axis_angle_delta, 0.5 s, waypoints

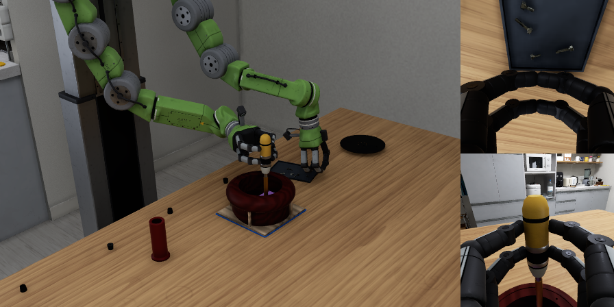R 600 1 209, 94 -34 1, -34 -94 0, 22, tips 18 -20 145, 18 18 145, -18 19 145, -18 -19 145. L 564 290 28, 18 6 -98, -28 96 0, 0, tips 18 5 130, 18 -6 130, -18 -6 130, -18 6 130. Base. Camera 1526 -1045 883, -64 64 -43, 72 69 -4

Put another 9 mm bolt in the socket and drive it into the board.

right position: 0.1 0.0 -0.2; gripper: 0.8; thumb: 0.0 2.8 -1.4; index: -0.1 -3.9 -2.3; middle: -0.1 -3.9 -2.2; ring: -0.1 4.1 -2.5
left position: 0.0 0.0 0.0; thumb: 0.0 -0.8 -0.5; index: 0.0 1.2 -0.8; middle: 0.0 1.4 -0.9; ring: 0.0 -1.4 -0.9
base: 0.0 0.0 0.0
